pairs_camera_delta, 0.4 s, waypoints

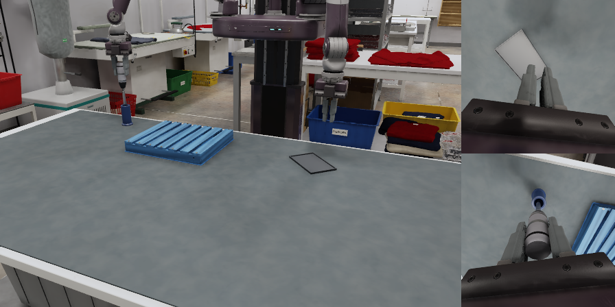R -456 -340 1627, 1 92 39, 100 2 -6, 33. L 322 -118 1281, 0 92 38, 92 15 -37, 12. Base. Camera 532, 0 -92 -38

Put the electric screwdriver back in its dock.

R: position x=+0 y=+42 z=+17 grip=-33 | L: position x=+1 y=+0 z=+0 rotation rx=+0.0 ry=+0.0 rz=+0.1 | base forward=+0 left=+0 turn_left=+0.0
